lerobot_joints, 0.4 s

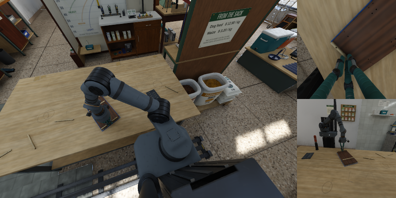R joints -12 -53 49 105 -7 30 120, 375 367 34, 0 0 -100, 90 44 0, 12. Torso joints 742. Base. Camera 8 148 804, 54 -16 -83, -29 -96 0
{"j1.pos": -11.5, "j2.pos": -52.6, "j3.pos": 48.5, "j4.pos": 105.3, "j5.pos": -7.2, "j6.pos": 30.3, "j7.pos": 119.5, "grip.pos": 9, "t1.pos": 741.7, "forward.pos": 0.0, "left.pos": 0.0, "turn_left.pos": 0.0}

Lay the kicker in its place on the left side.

{"j1.pos": -9.0, "j2.pos": -55.8, "j3.pos": 49.7, "j4.pos": 103.4, "j5.pos": -7.4, "j6.pos": 31.2, "j7.pos": 120.0, "grip.pos": 7, "t1.pos": 742.7, "forward.pos": 0.0, "left.pos": 0.1, "turn_left.pos": 0.0}
